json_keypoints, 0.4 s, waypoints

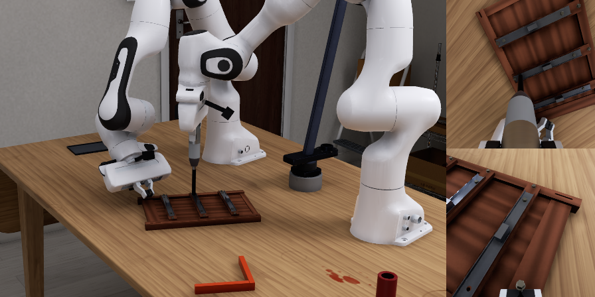R 484 -110 44, -7 77 -64, 100 9 0, 2. L 356 -68 206, -1 0 -100, 71 71 -1, 32. Camera 1359 1529 774, -54 -78 -31, -83 56 2
{"right": {"points": [492.8, -201.8, 120.4, 473.6, -110.9, 43.7, 495.3, -109.0, 43.7]}, "left": {"points": [356.7, -68.0, 325.7, 374.4, -49.7, 205.5, 337.5, -86.6, 205.8]}}

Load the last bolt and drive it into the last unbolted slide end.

{"right": {"points": [491.6, -198.7, 115.1, 473.5, -107.8, 38.2, 493.4, -106.1, 38.2]}, "left": {"points": [356.2, -67.5, 322.3, 362.0, -59.8, 202.3, 347.8, -73.8, 202.3]}}
